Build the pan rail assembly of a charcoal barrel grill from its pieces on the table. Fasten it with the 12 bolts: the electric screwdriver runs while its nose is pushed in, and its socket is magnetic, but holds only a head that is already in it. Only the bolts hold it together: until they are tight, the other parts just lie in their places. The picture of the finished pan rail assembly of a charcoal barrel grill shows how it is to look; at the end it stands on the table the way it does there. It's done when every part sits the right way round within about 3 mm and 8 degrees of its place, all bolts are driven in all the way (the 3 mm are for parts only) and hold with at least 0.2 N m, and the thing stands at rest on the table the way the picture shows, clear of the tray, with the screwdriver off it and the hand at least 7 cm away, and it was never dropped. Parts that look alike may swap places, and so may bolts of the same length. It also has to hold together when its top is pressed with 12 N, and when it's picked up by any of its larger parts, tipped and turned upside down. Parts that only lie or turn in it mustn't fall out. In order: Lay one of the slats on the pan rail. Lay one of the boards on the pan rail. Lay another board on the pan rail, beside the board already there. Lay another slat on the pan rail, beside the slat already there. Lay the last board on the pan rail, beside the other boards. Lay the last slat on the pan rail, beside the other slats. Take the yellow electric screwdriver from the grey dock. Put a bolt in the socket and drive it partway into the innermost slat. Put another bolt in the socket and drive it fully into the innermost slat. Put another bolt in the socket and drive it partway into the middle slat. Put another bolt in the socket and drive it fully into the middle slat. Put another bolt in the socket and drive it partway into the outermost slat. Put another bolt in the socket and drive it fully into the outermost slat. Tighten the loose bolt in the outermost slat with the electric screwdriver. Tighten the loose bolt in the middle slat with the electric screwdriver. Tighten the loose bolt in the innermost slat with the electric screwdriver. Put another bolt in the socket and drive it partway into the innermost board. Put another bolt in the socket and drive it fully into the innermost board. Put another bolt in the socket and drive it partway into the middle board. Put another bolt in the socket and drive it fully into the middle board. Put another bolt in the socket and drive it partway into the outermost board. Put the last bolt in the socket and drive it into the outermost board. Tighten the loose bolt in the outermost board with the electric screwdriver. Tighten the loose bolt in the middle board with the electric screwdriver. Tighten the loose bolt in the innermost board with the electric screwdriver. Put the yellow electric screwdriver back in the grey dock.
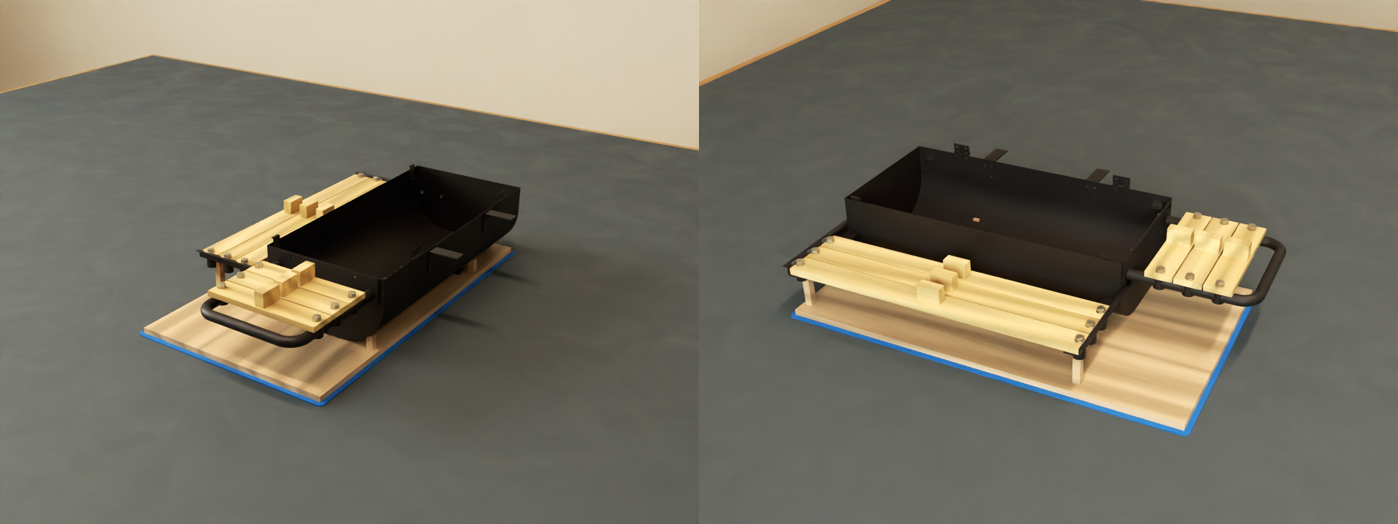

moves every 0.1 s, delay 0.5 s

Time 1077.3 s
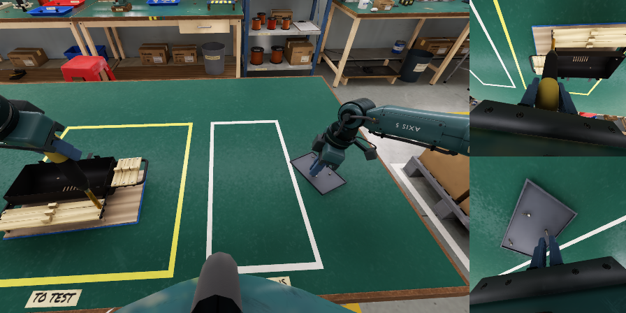C545 R560628362478598505472499404008e610552299 L420580328503590543400500508034e371544248

L500499498
L501499498
L501500498
L501500498
hold
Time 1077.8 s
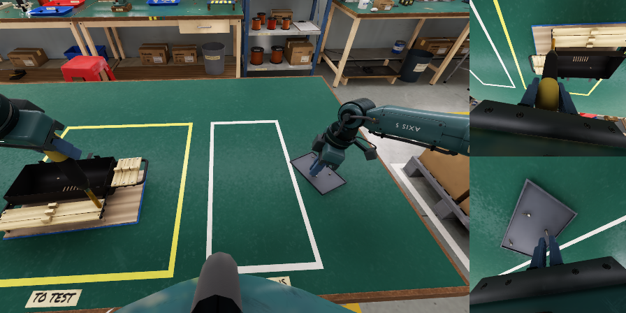C545 R560628362478598505472499404008e609552299 L420580329504590543400500508034e371544249

hold
hold
hold
hold
hold
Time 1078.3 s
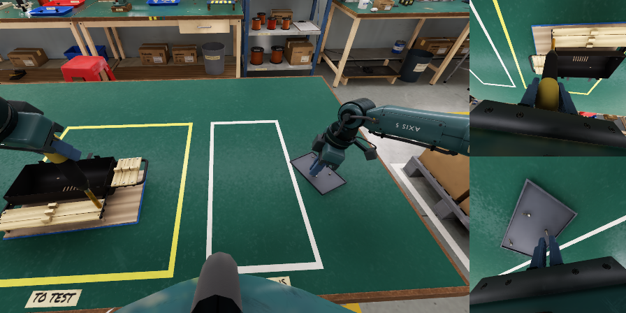C545 R560628362478598505472499404008e609552299 L420580328503590544400500508034e370544248

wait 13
L500501500
L500504501
L500506501
hold
hold
hold
hold
hold
L500502500
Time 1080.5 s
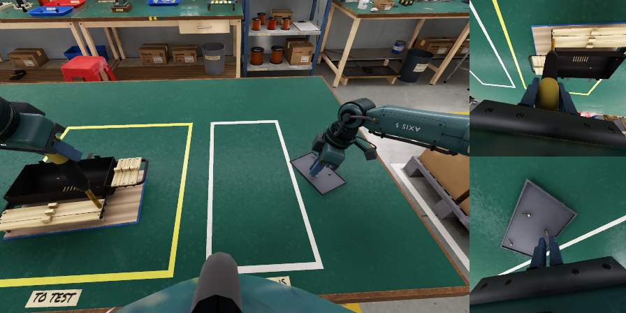C545 R560628362478598505472499404008e609552299 L420581328503590544400500508034e370544248

L500500500
L500499500
hold
hold
hold
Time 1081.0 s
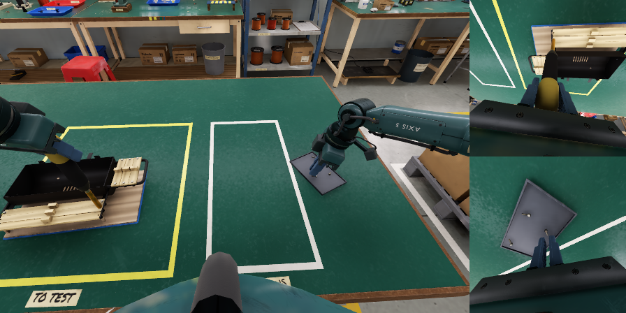C545 R560628362478598505472499404008e609552299 L420581328503590544400500508034e370544248

hold
hold
hold
hold
hold
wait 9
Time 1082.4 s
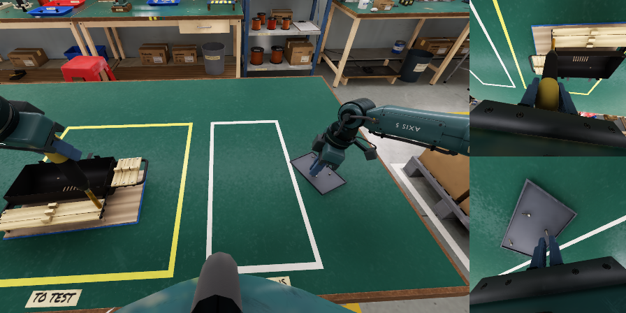C545 R560628362478598505472499404008e609552299 L420580328503590544400500508034e371544248

hold
hold
L500502500
L500504501
L500505501
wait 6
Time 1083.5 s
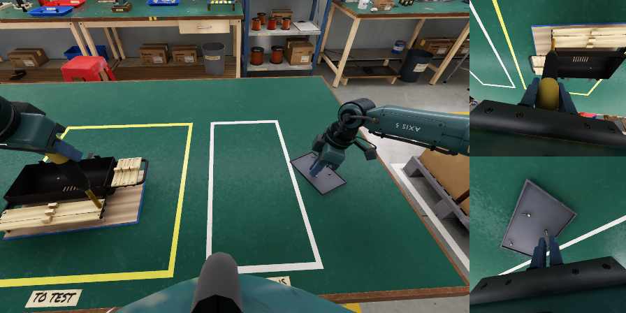C545 R560628362478598505472499404008e609552299 L420581328503590543400500508034e371544248

hold
hold
hold
hold
hold
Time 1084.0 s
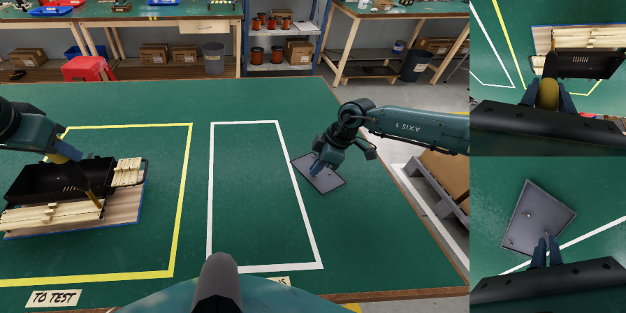C545 R560628362478598505472499404008e609552299 L420581328503590543400500508034e371544248

hold
hold
hold
hold
hold
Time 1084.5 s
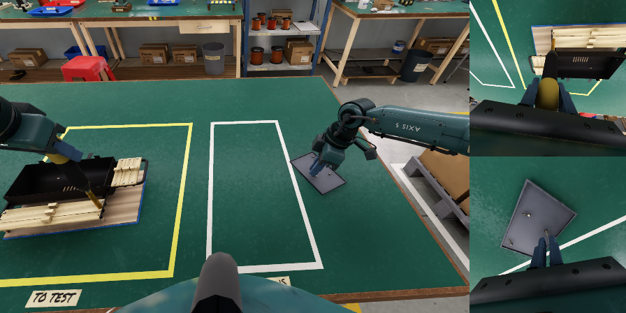C545 R560628362478598505472499404008e609552299 L420581328503590543400500508034e371544248

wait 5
R500501500499500498500
R500503500498501495500
R500505501498502493500
R500506501498502491500
R500505500497502492500
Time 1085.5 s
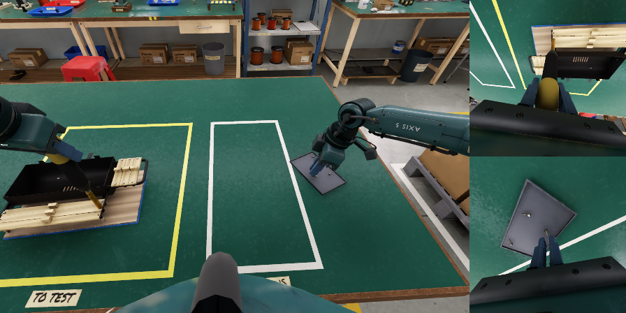C545 R560628362478598505472499404008e609552299 L420581328503590543400500508034e371544248

R501504500498502493500
R501504500499502495500
R500504500
R500504500499500499500
R500504500
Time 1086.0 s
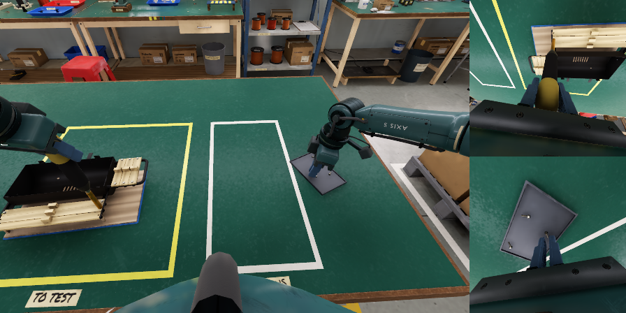C545 R560630362489599502470499405008e606551302 L420581328503590543400500508034e371544248

R500503500
R500503500
R500503500
R500500500 L500499500
hold
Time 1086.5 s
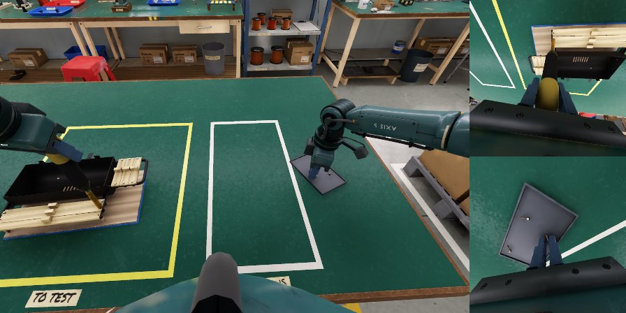C545 R560632362495600500468499405008e603552304 L420581328503590543400500508034e371544248

hold
hold
hold
hold
hold
hold
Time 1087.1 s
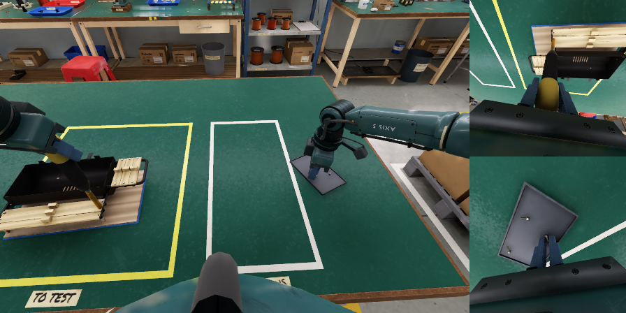C545 R561633362495600500468499405008e602552304 L420581328503590543400500508034e371544248

hold
hold
R500500500500500500492
hold
hold
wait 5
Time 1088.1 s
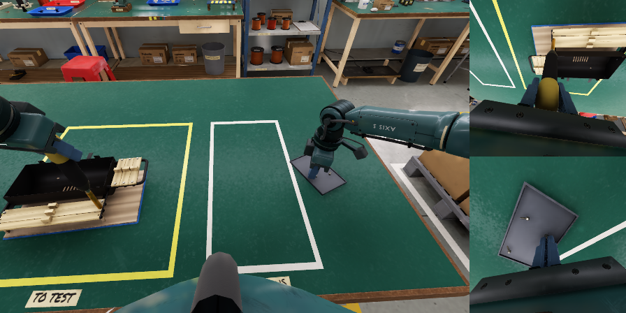C545 R560633362495600500468499405002e602552304 L420581328503590543400500508034e371544248

hold
hold
hold
hold
hold
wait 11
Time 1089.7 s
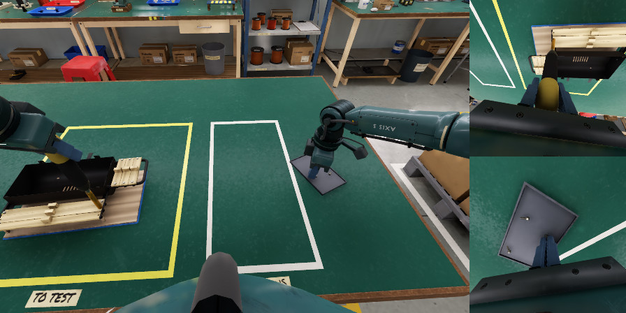C545 R560633362495600500468499405002e602552304 L420581328503590543400500508034e371544248

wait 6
R500494500 L500497500
R500485501 L500491500
R497480498502492504500 L500482501
R493483494503482508500 L501475501
R489490490504473512500 L501473501
R486496488505467515500 L502472501
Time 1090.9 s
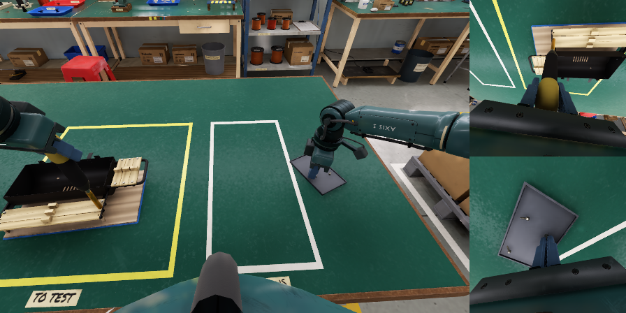C545 R560633362495600500468499405002e602552304 L420581328503590543400500508034e371544248

R485498486507464516500 L510479500
R485498485509464516500 L522487499
R485498485512464516500 L532494498
R485498485513465516500 L538496497
R485497485515466516500 L540498498
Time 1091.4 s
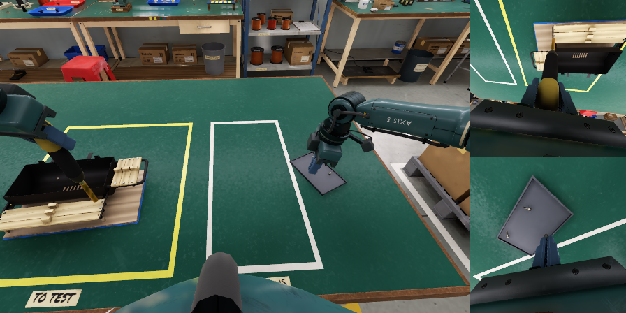C545 R558625360485599502490500401002e608550301 L420572329503590543400500508034e371543250

R485497485517467516500 L541499499e517498534
R486498485520468516500e510510485 L541499499
R486497485522469517500 L542499497
R486496487523470517500 L541499496
R486497486525472517500 L540500496
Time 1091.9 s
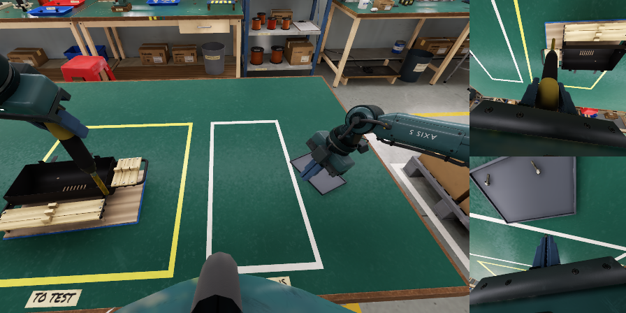C545 R550624353457590500548523415002e615555293 L432566328503590543400500508034e375542261

R486496486527474517500 L539499497
R486496485528475517500 L540498497
R486496485529477517500 L540498497
R487496486531479517500 L540499497501500500500e532491525
R487496486532481517500 L540500496e532483521
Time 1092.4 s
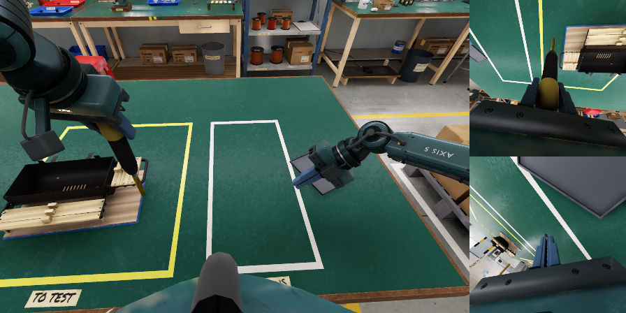C545 R542622346433574498570563467002e620561286 L453566327503590543400499508034e385541279

R487496486533483517500 L540499496
R487496485534485517500 L541499498
R487496485535487517500 L542499499
R488495485536490518500 L541499498e538484514
R489495486536492518500 L540499498e535478510
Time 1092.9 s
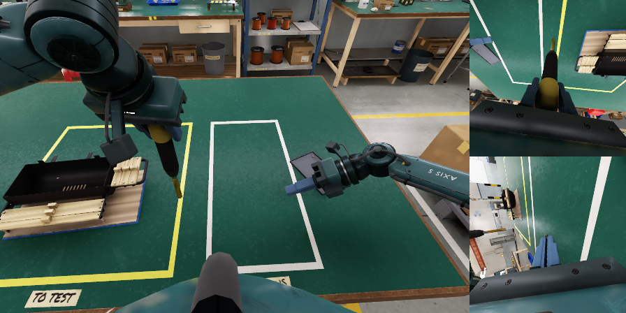C545 R535620338414551497548582532002e621570279 L474566326503590544400499508034e401539295

R490496486536493517500 L539499498
R490497486534495516500 L538501499
R488496488528496514500 L532502500
R485497491520497510500 L525505499
R483498495511498505500 L515507499
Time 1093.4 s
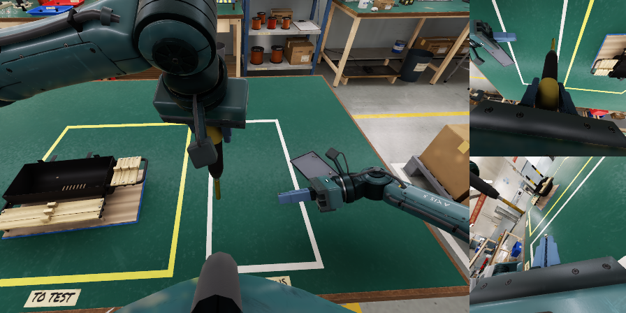C545 R529617330403524497511555583002e619581271 L495566325503590544400499508034e420533304

R483500497 L507509499
R488500499501500500500 L501506500
hold
R499500500
hold
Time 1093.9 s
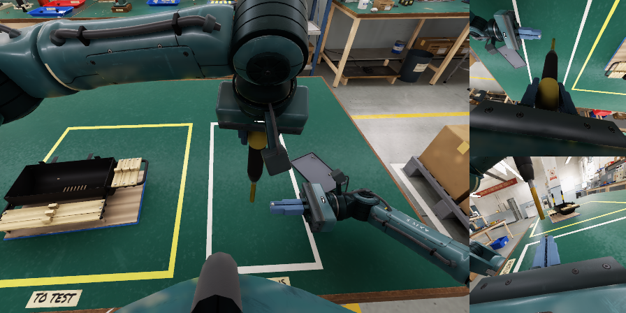C545 R523616324400499495494506600002e612593265 L513568325503590544400499508034e437530308

hold
hold
hold
hold
hold
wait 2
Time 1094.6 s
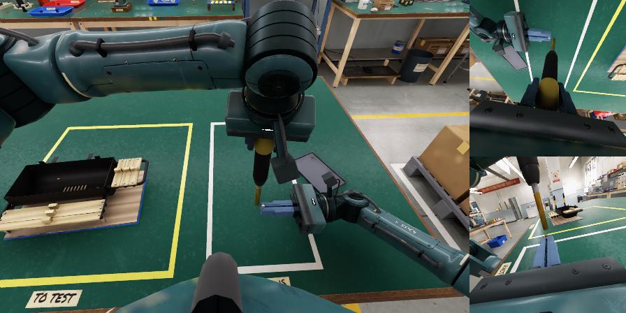C545 R518616323400498494494502600002e609595265 L515571325503590544400499508034e438531308

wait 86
R498499500
R495499500
R493499500
R494500500
R495499500
R496498500
R498497500
R499497500
R500497500
R500497500
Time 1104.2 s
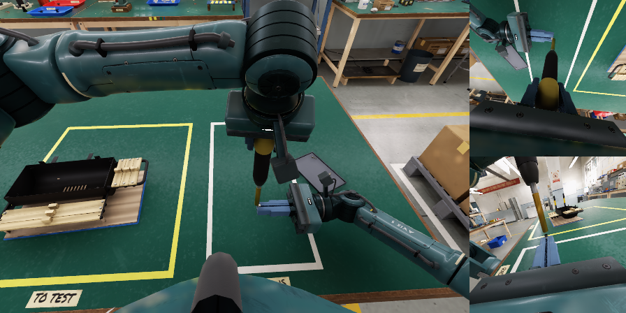C545 R516616323400498494494502600002e608596266 L515571325503590544400499508034e438531308

R500497500
R500496500
R500500500 L500499500
hold
hold
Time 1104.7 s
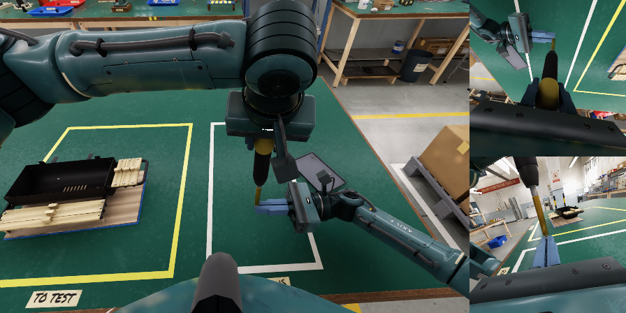C545 R515614323400498494494502600002e608596266 L515570325503590544400499508034e438531308

hold
hold
hold
hold
hold
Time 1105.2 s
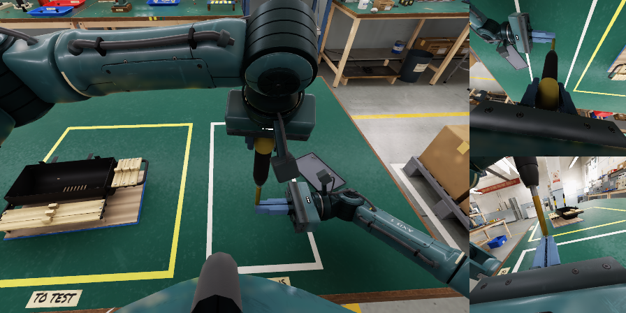C545 R515614323400498494494502600002e608596266 L515570325503590544400499508034e438531308

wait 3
R499499499
R497499499500501501500
R497498499
R498499500501500499500
R499499500501500496500
R500499500501500493500
R501499499500500491500
R502499500500500491500
R502499500501500491500
R502499501501499491500
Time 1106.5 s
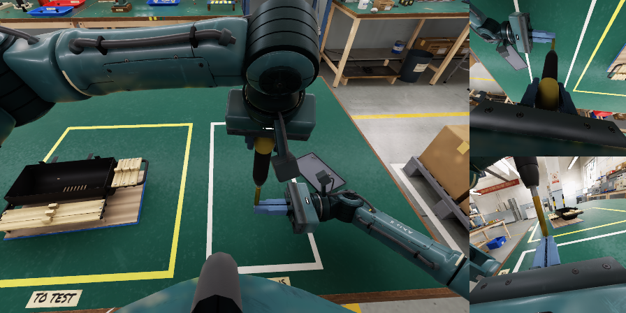C545 R514614323400498495495501600002e608596266 L515570325502590544400499508034e439531308

R502499500500500492500
R502499500500500495500
hold
hold
hold
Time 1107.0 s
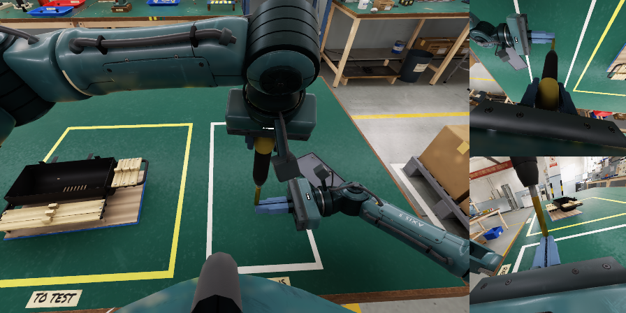C545 R515614323401513495495501600002e613590268 L515570325503590544400499508034e439531308

hold
hold
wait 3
L500500500500502500500
L501500499500507500500
L502500499500512500500
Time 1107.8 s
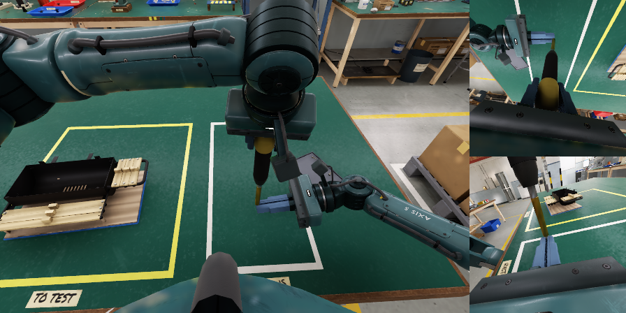C545 R515614323402521495495501600002e615587269 L515570325503590544400499508034e438531308

L502500499500516500500
L501500499500518500500
L501501499500519500500
L502500499500519500500
L502500499500519500500
L502500499500519500500
L501500499500519500500
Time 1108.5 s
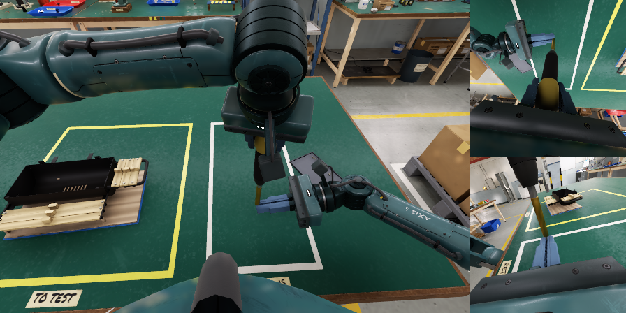C545 R515614323402521495495501600002e615587269 L515570325510590543403499523034e435532308

L501500499500519500500
L501500498500519500500
L501500498500519500500
L501500498500519500500e492503498
L501500499500519500500
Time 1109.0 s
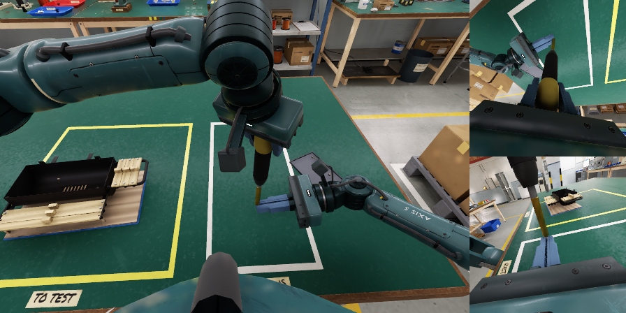C545 R515614323402521495495501600002e615587269 L516570325524590537416499555034e429535307

L501500499500519500500
L501500498500519500500
L501500498500519500500
L501500498500518500500
L501500498500516500500
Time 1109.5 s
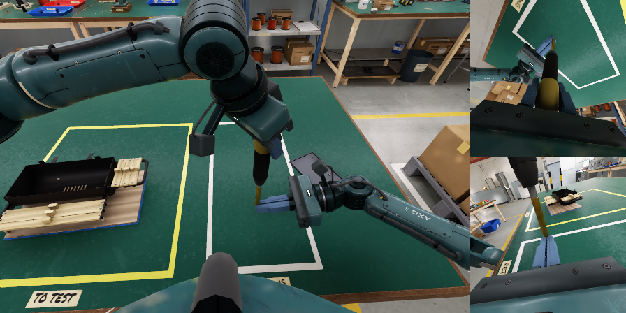C545 R515614323402521495495501600001e615587269 L516570324535590527440500580034e424538306

L501500498500511500500
L500500499500505500500
L500499499500502500500
hold
hold
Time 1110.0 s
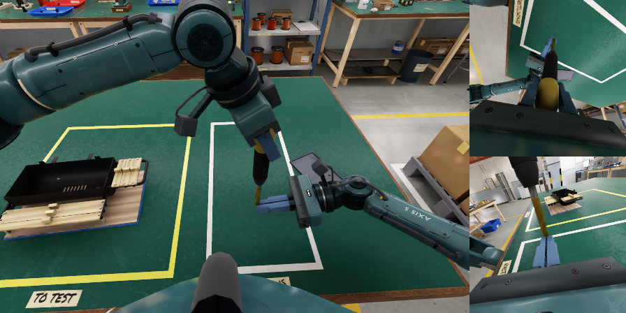C545 R515614323402521495495501600001e615587269 L517570324542590513470500596034e423541306

L500500500
hold
hold
hold
R499500500
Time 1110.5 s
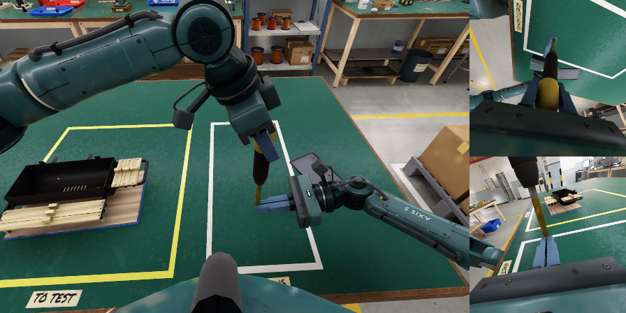C545 R515614323402521495495501600001e615587269 L517570324544590509481500598034e423542306

R499501500
hold
hold
hold
hold
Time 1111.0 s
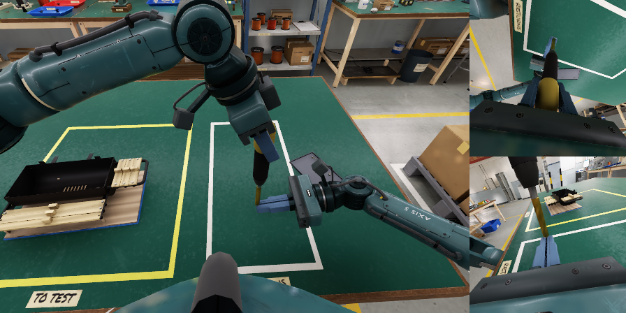C545 R515614323402521495495501600001e615587269 L517570324543590509481500598034e423542306

hold
hold
hold
hold
hold
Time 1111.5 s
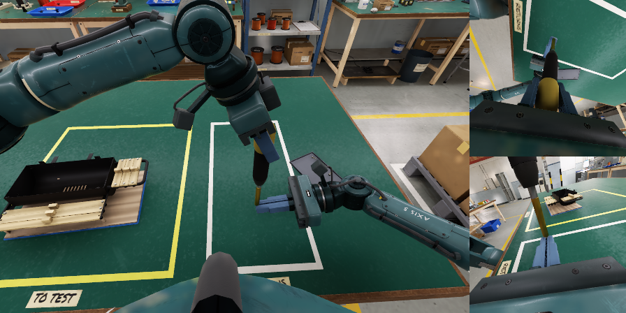C545 R515614323402521495495501600001e615587269 L517570324543590509481500598034e423542306

hold
R500501500
hold
hold
hold
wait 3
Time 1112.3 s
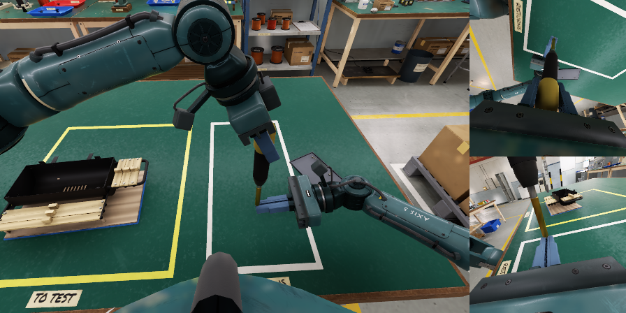C545 R515614323402521495495501600002e615587269 L517570324544590509481500598034e423542306

hold
hold
hold
hold
R500501500
hold
hold
R500500499
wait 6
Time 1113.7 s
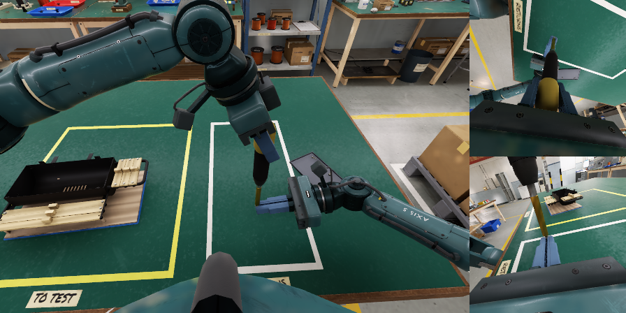C545 R515614323402521495495501600002e615588269 L517570324544590509481500598034e423542306

R500501500
R501503500500500501500
R502504500500500506500
R504503500499500512500
R505501500499500516500
R506500500499500515500
R504500500500500511500
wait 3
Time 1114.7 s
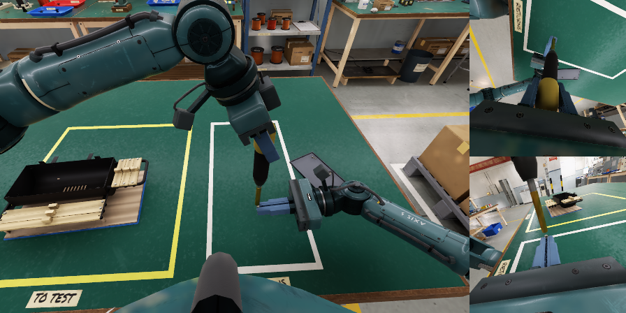C545 R516616323401513494495501600002e613591267 L517570324544590509481500598034e423542306

hold
hold
hold
hold
hold
hold
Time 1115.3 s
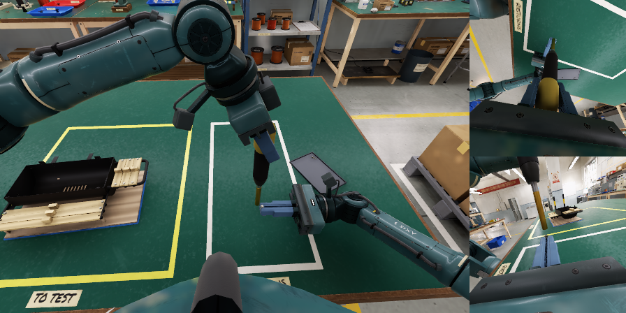C545 R518616323400497494494501600002e609596265 L517570324544590509481500598034e423542306

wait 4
R505500500 L500495500
R513500501 L500490500
R522502507500500493500 L499483500500498500500
R527503516501500482500 L498478500500496500500
R531504526501500472500 L495481501499490501500
R533506531502500466500 L491490502499481502500
R534507534502500463500 L488498503499474503500e494485497
R536507535502500461500 L486500502499471503500
R537507536502500461500 L485500502499470503500
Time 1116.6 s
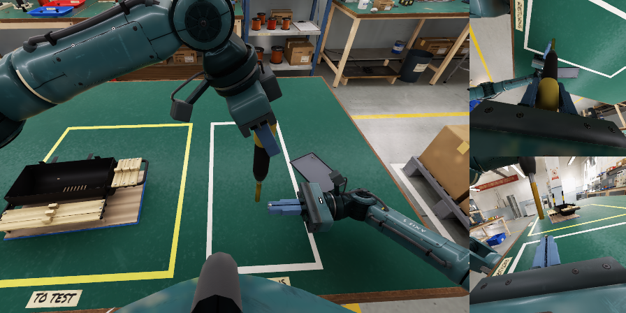C545 R524616325400504495495501600002e611594265 L517566324543590509479500598034e424540306

R538506536502500462500 L485499501499470502500
R538505535502500462500e486474533 L486500501500470501500
R538503536502500461500 L486499500501470500500
R538502535502500462500 L485499500502470500500
R536502532502500464500 L485498501502470499500
